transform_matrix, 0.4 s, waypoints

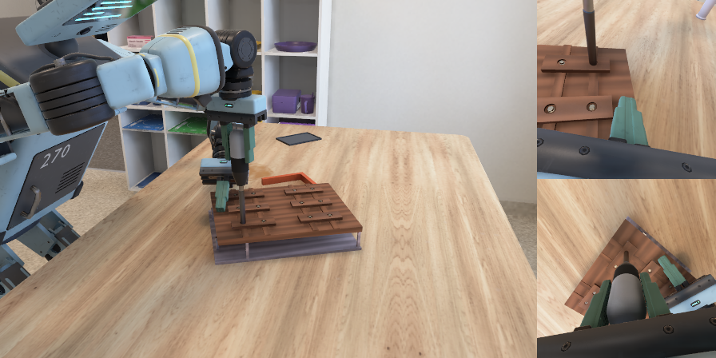R 555 -56 979, 4 -1 -100, -97 24 -4, 37. L 487 -2 832, 17 -82 -55, -98 -18 -3, 0. Base. Camera 837 -894 1286, -24 90 -38, 97 25 -1
right matrix: -0.242 -0.970 0.036 0.555 -0.970 0.242 -0.006 -0.056 -0.003 -0.037 -0.999 0.979; gripper: 0.037
left matrix: 0.069 -0.984 0.166 0.487 -0.545 -0.176 -0.819 -0.002 0.835 -0.034 -0.549 0.832; gripper: 0.000
base: 0.000 0.000 0.000

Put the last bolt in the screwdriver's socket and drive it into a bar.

right matrix: -0.256 -0.966 0.043 0.570 -0.967 0.255 -0.009 -0.062 -0.002 -0.044 -0.999 0.978; gripper: 0.027
left matrix: 0.099 -0.985 0.143 0.488 -0.593 -0.174 -0.786 0.000 0.799 -0.007 -0.601 0.804
